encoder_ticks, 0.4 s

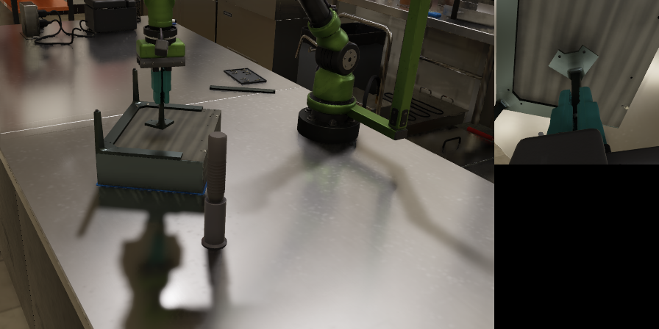R joints -7 35 -10 72 -20 87 74, 503 13 177, 0 0 -100, -98 20 0, 8. Camera 977 1098 604, -49 -75 -44, -85 52 5
1964,2441,1939,2871,1824,3043,2891,8

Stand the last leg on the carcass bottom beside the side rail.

1997,2387,1970,2936,1810,3031,2720,0
